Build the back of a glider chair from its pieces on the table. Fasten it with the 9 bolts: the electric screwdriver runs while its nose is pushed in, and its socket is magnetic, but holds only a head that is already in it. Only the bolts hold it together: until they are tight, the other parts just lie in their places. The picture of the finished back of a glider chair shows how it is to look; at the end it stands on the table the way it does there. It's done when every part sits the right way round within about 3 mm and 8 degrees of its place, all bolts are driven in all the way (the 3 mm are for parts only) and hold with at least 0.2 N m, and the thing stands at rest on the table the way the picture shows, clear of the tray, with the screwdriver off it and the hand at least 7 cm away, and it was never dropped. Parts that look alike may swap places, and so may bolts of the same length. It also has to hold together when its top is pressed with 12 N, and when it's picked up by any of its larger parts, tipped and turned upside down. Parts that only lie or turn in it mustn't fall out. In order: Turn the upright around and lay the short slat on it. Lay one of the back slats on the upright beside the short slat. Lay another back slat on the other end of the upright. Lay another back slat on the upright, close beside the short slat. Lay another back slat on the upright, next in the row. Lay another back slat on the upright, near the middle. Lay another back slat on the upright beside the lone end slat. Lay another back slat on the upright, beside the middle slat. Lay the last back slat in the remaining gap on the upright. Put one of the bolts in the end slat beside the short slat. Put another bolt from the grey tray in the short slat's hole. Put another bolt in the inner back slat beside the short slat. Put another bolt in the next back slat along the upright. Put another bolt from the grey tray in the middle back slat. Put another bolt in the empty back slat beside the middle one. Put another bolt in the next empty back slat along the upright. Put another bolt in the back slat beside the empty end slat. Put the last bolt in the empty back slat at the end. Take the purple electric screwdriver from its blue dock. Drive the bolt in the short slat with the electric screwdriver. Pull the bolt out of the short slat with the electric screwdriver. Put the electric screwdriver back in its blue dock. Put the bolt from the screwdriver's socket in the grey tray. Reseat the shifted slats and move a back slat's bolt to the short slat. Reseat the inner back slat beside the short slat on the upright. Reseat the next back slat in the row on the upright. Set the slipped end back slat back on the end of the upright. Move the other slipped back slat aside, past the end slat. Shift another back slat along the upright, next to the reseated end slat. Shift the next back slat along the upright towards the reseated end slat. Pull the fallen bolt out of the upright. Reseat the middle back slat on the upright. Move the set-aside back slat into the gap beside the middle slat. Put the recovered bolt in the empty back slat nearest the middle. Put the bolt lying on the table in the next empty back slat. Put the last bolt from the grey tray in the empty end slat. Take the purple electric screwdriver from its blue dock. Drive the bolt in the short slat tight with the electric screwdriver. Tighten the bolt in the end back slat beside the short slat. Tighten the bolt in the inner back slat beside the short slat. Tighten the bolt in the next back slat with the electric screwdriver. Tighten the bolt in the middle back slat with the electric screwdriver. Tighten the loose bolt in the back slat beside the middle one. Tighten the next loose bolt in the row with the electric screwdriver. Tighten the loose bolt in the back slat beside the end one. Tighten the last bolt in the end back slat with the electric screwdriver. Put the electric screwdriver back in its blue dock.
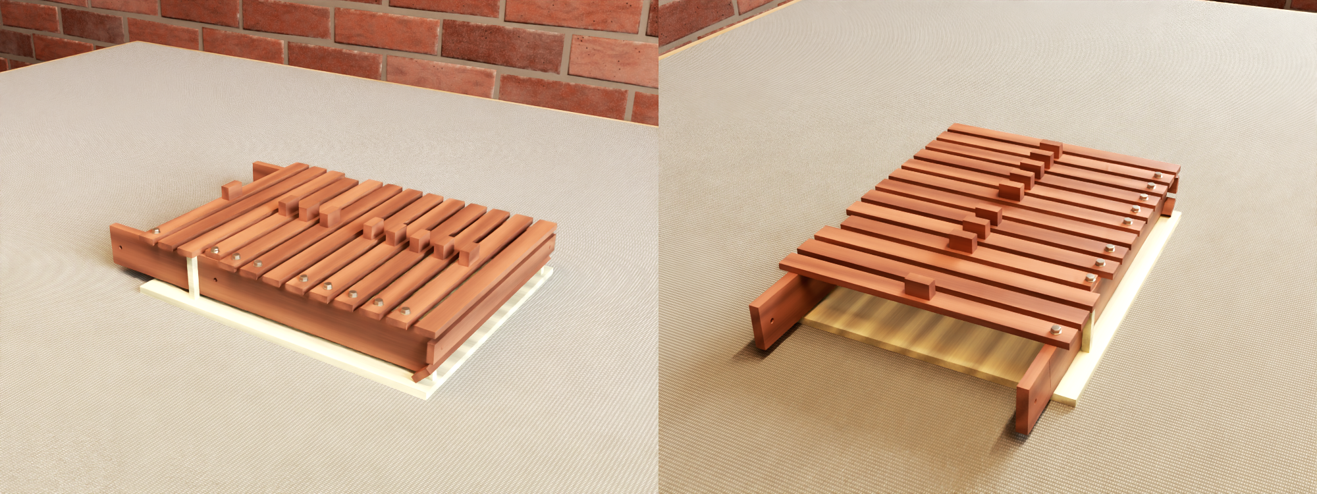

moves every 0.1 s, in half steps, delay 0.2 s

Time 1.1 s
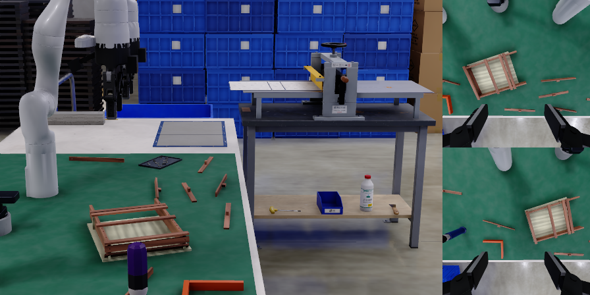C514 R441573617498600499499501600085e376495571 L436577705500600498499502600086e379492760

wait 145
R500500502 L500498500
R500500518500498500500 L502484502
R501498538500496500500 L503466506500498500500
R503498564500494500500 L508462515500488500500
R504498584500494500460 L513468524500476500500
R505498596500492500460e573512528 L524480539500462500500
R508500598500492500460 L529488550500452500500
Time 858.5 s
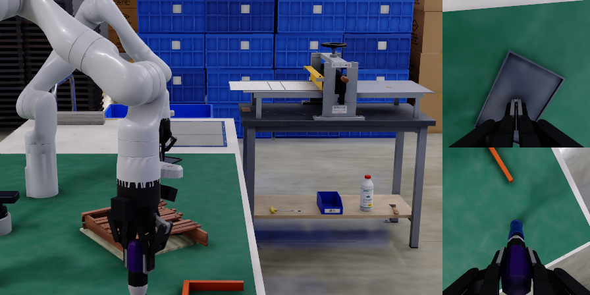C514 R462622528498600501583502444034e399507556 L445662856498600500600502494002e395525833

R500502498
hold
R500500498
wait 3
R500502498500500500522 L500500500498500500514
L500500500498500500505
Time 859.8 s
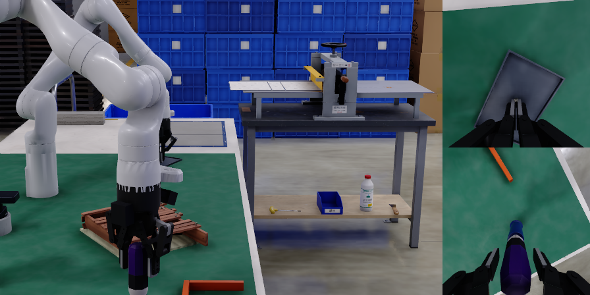C514 R462624528498600501583503444056e399507555 L445662856498600500600502494002e395526834

hold
R500494500 L500496500
R500476500 L500484500
R500452502 L500468502
R501432504 L500458502
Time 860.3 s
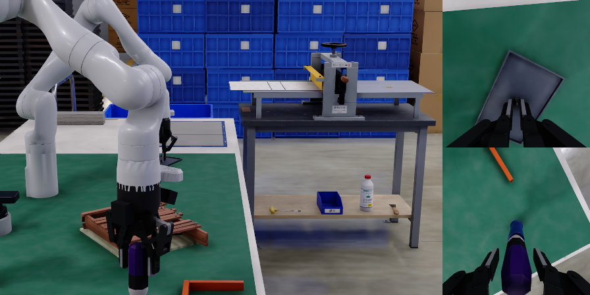C514 R462623528498600501583503444056e399507555 L445661856498600500600502494011e395525834

R499424504 L500460500
R502424500 L500468498
R502436498 L502480498
R502454498 L500490498
R500470500 L500494502
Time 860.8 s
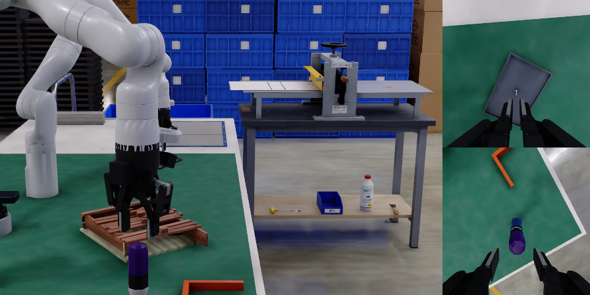C514 R462604529498600501583502444056e394503560 L445652856498600500600502494011e391521831

R500482498
R502492498 L500500500
hold
R500502500
hold
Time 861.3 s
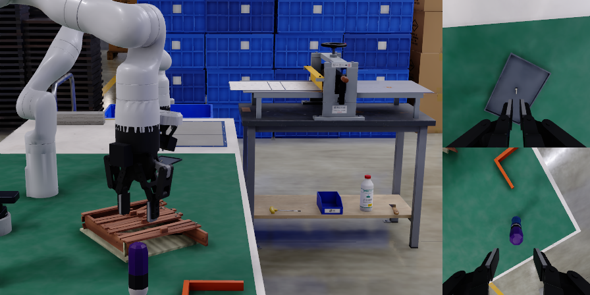C514 R463598528498600501583502444056e394503561 L445651856498600500600502494011e391520830

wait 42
R500488502 L500488498e503492490
R501468506 L499468492
R502458526498494500500 L501454478500508500500e476478485
R502462558500484500500 L498456456500522500500
R502476587500476500500 L493462434500534500500
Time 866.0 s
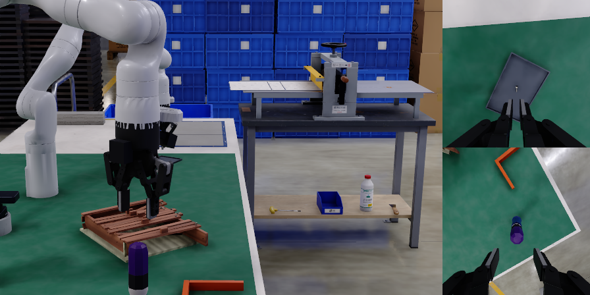C514 R463595529498600501583502444056e393502562 L445648855498600500600502494011e390518828

R500488601500474500500 L490464415500544500500
R503498607500472500480 L488468401500548502500
R507500608500472500500 L488472399500548500500
R507498610502472500500 L488478397498548500500
R503500611502474500500 L486486399498548500500
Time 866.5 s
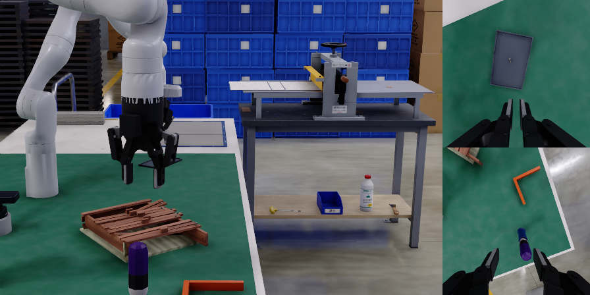C514 R463590551498600501593502462055e389497572 L443637836498600501593502463011e383509820

R503500607500474500500 L488490397500548500500
R505498606500472500500 L488492397500548500500
R507498606502472500500 L491490394498550500500e501482464
R505504606502472500500 L491492394498550502500
R505512606502472500500 L491496392498548500500
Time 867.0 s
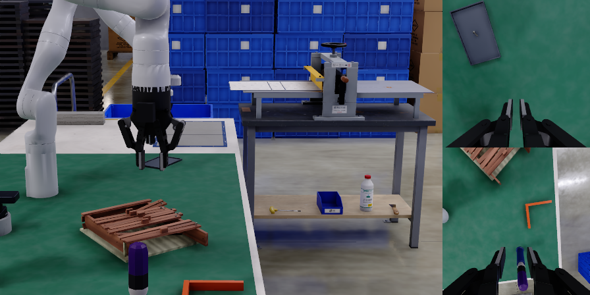C514 R464589577498600500599502484036e388495580 L439634812499600502571502429011e379503810

R504518602502472500500e527506508 L487500393498548500500
R506530598500472500500 L487502395500548500500
R507542594500472500500 L488504397500548500500
R506558588502472500500 L490504396498548500500
R505568580502474500500 L492502396498548500500e537502479
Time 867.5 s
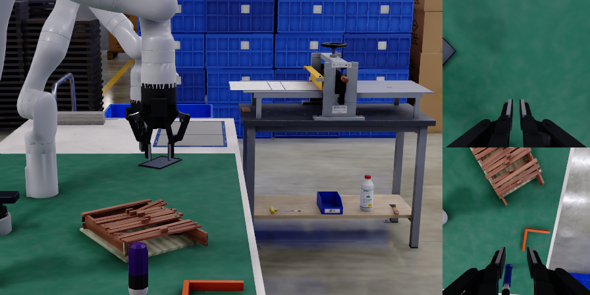C514 R466593608498600500599502513036e394496584 L436632780499600503527503404011e383500801

R504578572502474500500 L489500394498548500500
R505584564502472498500 L487500393498550500500
R504588556502472498500 L487500391500550500500
R501588554502474500500 L489500392500548500500e559512460
R501578548502476500500 L489498394498548500500
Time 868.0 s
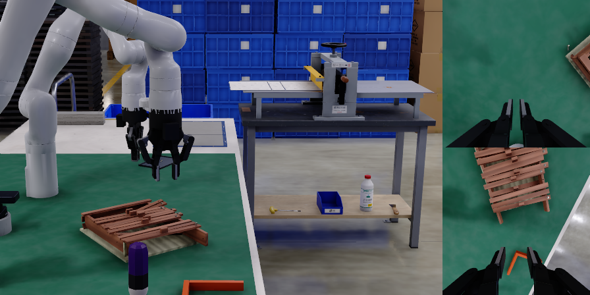C514 R468612629497600500593502538036e409502587 L433633752500600502482502402011e394501795

R500566540500480498500 L487498395498548500500
R500550528500484498500 L489500394500548500500
R499536518502490500500 L492502396500546500500e564524439
R501520508502494498500 L491504408500542500500
R501512504 L490504425500534500500
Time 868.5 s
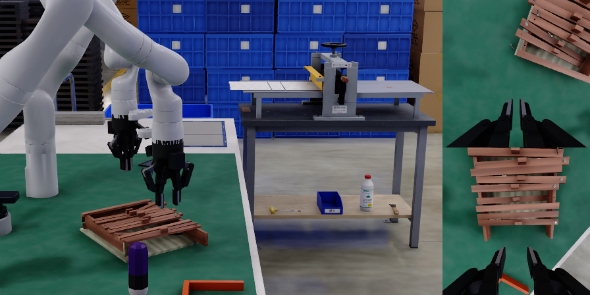C514 R467632641497600500583503556036e423510593 L430633724501600502440502420011e411506783

R500506500 L492506445498526500500
L497508464498518500500
L500510482500510500500
L499506492
hold
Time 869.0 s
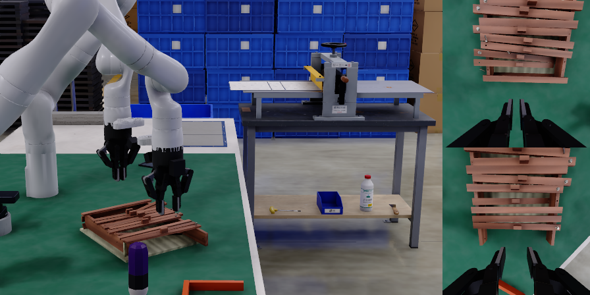C514 R468635642498600501581502558036e424511593 L428634707501600502420502440011e422512771

hold
hold
hold
hold
hold
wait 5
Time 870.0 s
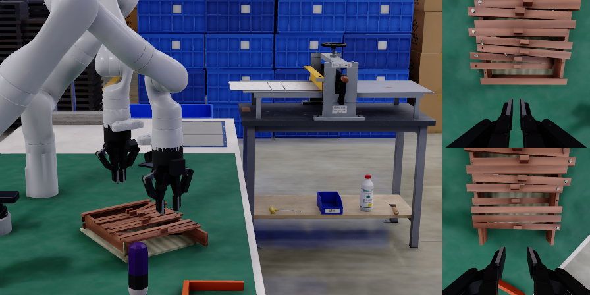C514 R468635642498600501581501558036e424511593 L428635705501600502419502442011e423512770

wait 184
L502500500500496500500
L504500497498484500500
L505500493498470500500
L509500491498458502500
L511500488498450502500
L511500490498446502500e482486484
L511498488496446501500
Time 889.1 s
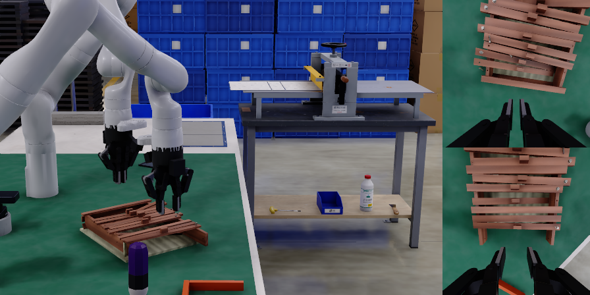C514 R468635642498600501581501558036e424511593 L429635704500600501432501427011e422511768

L511498488496446501500
L511498490496446501500
L511500490496448501500
L511502488496448501500
L511500488496446501500
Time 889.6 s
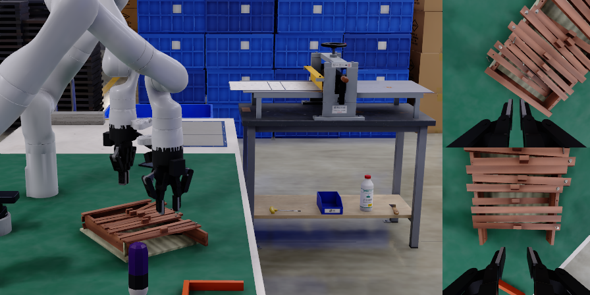C514 R468635642498600501581501558036e424511593 L432635701499600498477498403011e418508765

L511500488496446501500
L511500490498446498500e477486477
L511500488498448498500
L511500488498448498500
L513502490498446498500
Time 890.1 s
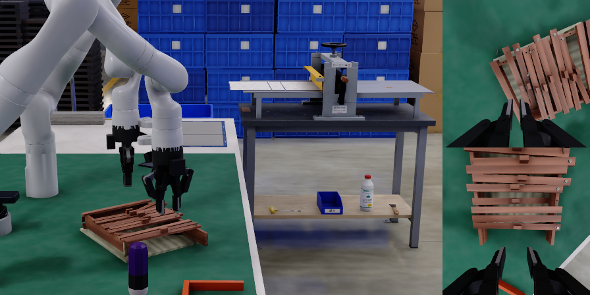C514 R468635642498600501581501558036e424511593 L435635698501600495527495404011e414506760

L511502488496446499500e476490471
L511504488495448497500
L509506491497450496500
L509506493500450498500
L509508493500448498500e478494461
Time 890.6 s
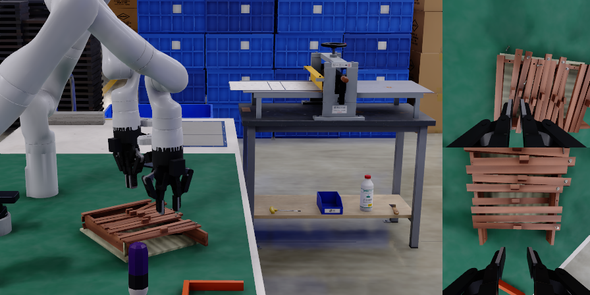C514 R468635642498600501581501558036e424511593 L438636694506600493569491429011e408503753

L507510493499450496500
L505510493499450496500
L507510495499452496500
L507510495499452496500
L505510495499450496500
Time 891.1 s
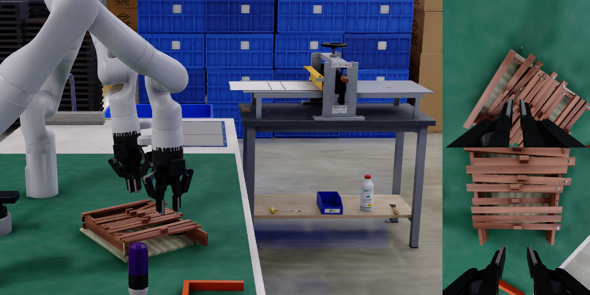C514 R468635642498600501581501558036e424511593 L440638692510599496594489469011e404502743

L503512495499448496500
L504512497501448496500
L504512497501450496500e485508454
L503514495501448496500
L504512497502452498500
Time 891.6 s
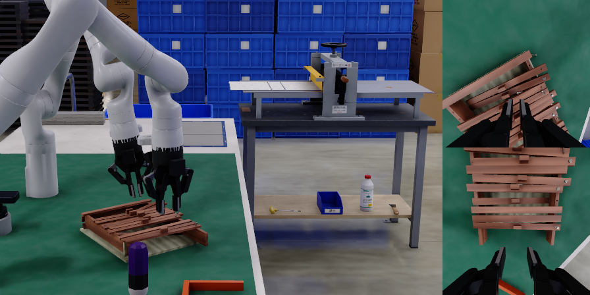C514 R468635642498600501581501558036e424511593 L442641691514599502598486515011e401504733

L502510498502462498500
L500508500500476498500
L500508498e510506499
L502504502500498500500
hold
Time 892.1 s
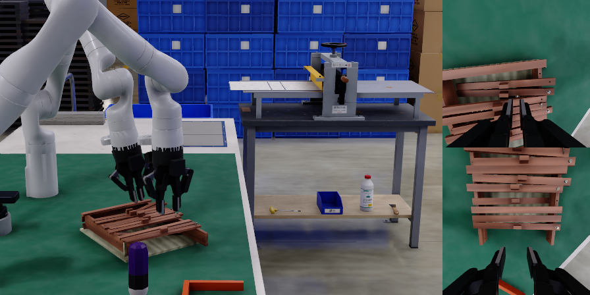C514 R468635642498600501581501558036e424511593 L443645691515599508585483550011e399506724

hold
hold
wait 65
L500506502
L501512506
L501516508
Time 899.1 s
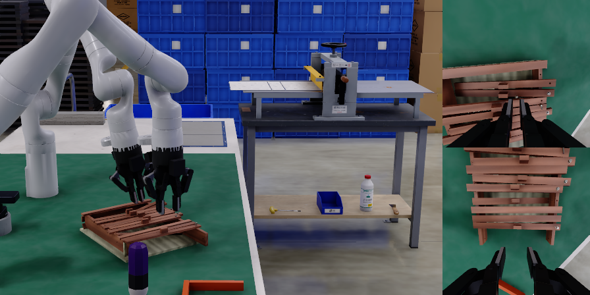C514 R468635642498600501581501558036e424511593 L443645691515599508584483551011e401507725

L501514508
L501514506
L501510506
L501506504
L500504502
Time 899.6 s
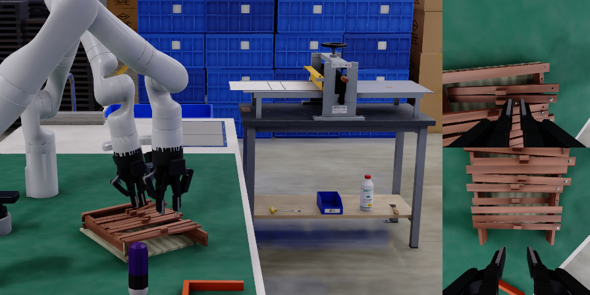C514 R468635642498600501581501558036e424511593 L443649692514599508584483551011e402508724

hold
hold
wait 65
L500502500
L502506500
L502508500
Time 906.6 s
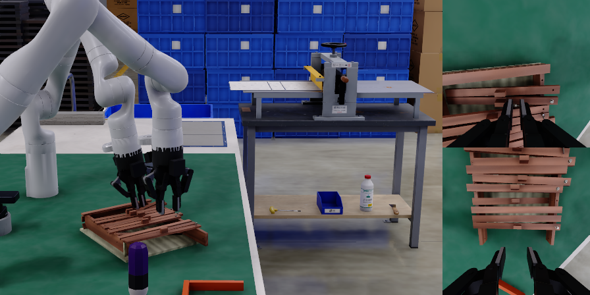C514 R468635642498600501581501558036e424511593 L443650693514599508584483551011e403508724

L502508500
L500506500
L500506500
L502506500
L502506500
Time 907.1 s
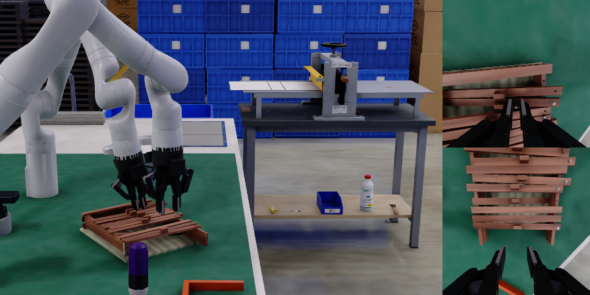C514 R468635642498600501581501558036e424511593 L444651693514599508584483551011e404509723

L502506502
hold
hold
hold
hold
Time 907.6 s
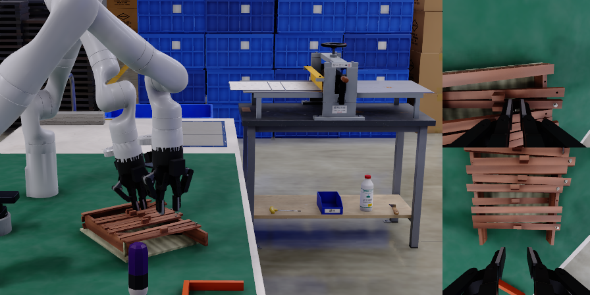C514 R468635642498600501581501558036e424511593 L444653693514599509584483551011e404510722

hold
hold
hold
hold
hold
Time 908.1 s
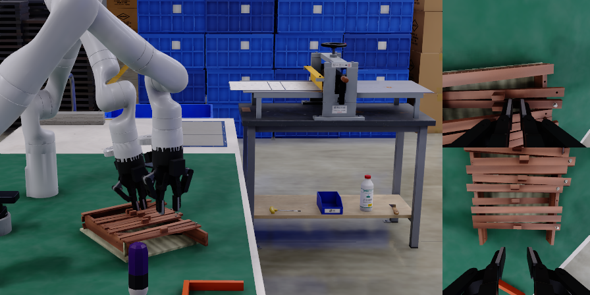C514 R468635642498600501581501558036e424511593 L444653693514599508584483551011e404510722

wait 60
L498496500
L496484499
L497470494
L507466493498494502500
L518470496495488507500
L535482501493482511500e544508540
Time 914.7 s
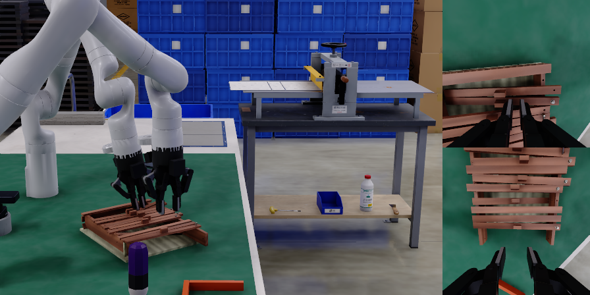C514 R468635642498600501581501558036e424511593 L443649692515599508584483551011e403508724

L547492504492480513500e565518546
L553500505492478513500e569526543
L551500501489478512500e564526542
L540500500491482509500
L531500502493486507500e538518527
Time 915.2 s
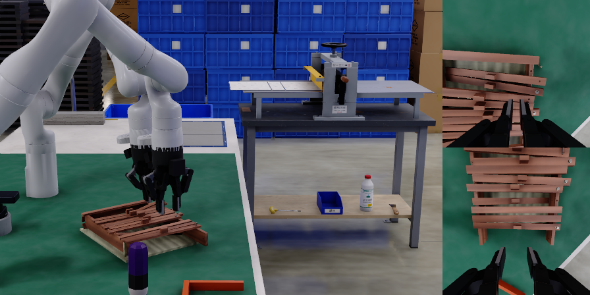C514 R468635642498600501581501558036e424511593 L453645692505600504576493564011e413511733

L518502500497492505500
L510504501498496502500e518510516
hold
hold
hold
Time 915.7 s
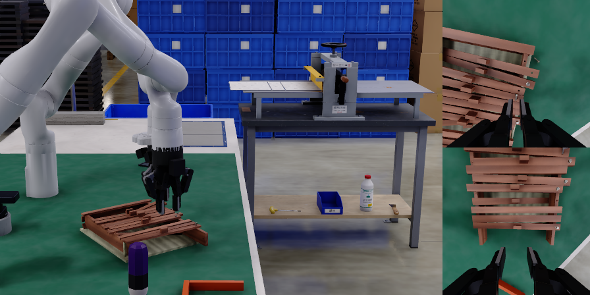C514 R468635642498600501581501558036e424511593 L460645692499600499569501573011e422515740

L500500502
hold
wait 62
L496504503500506500500
L493508507500514500500e515508520
L491514509500518502500
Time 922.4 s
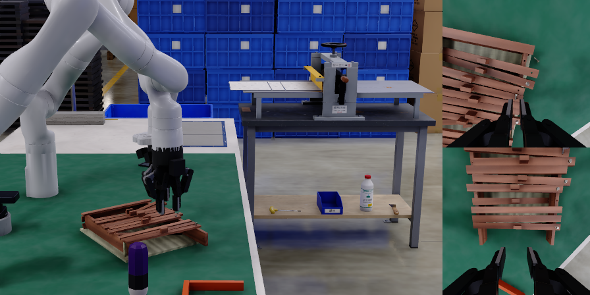C514 R468635642498600501581501558036e424511593 L460645693499600499569501573011e423515740

L493516509500518502500
L495514505498512500500
L496514503
L498514502500502500500
L498510502
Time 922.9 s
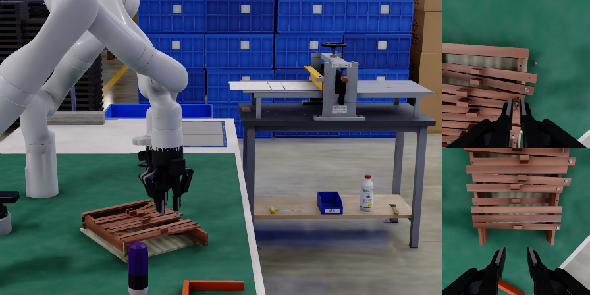C514 R468635642498600501581501558036e424511593 L458648694498600499578502563011e426517744

L500506500
L500504498
hold
L500500500500500500494
L500500500500500500489
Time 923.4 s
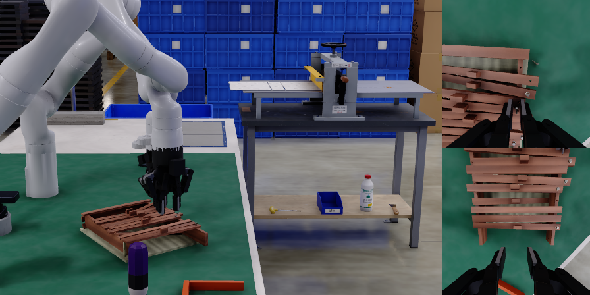C514 R468635642498600501581501558036e424511593 L458651695498600499578502562011e427518744

hold
hold
hold
L502490502
L506476503
